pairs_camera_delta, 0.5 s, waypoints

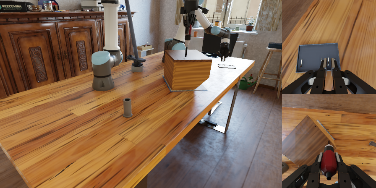R 270 -364 1026, 0 90 43, -59 35 -73, 30. L 766 -325 1687, -16 98 -11, -95 -12 27, 10. Camera 489, 1 -90 -43

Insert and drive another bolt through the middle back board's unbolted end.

R: position x=+0 y=-1 z=+0 rotation rx=-0.1 ry=+0.0 rz=+0.0 grip=-10 | L: position x=+2 y=+9 z=+8 rotation rx=+0.1 ry=-0.5 rz=+0.0
